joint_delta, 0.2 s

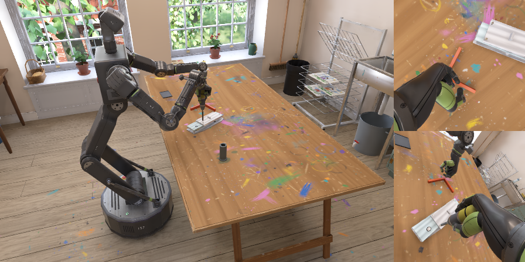R joints 40 21 -28 105 49 -91 -7, 496 -87 209, -1 0 -100, 64 77 0, 26, tips 16 28 123, 24 68 125, 6 70 125, -10 43 56, -22 42 51. L joints 56 15 -29 41 47 -95 3, 548 198 83, -67 -14 -73, -74 23 63, 3, tips 18 -34 106, 18 -60 108, 7 -44 74, -10 -40 66, -21 -39 60. Torso joints 458. Base. Camera 92 -1551 980, 20 81 -55, 96 -26 -3

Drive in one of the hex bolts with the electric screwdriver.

R497501499498499503498485t502525491i498487496m500485494r500500499l500500500 L500500500500500500500499i500500500m500500499r500500500l500500500 B500500500
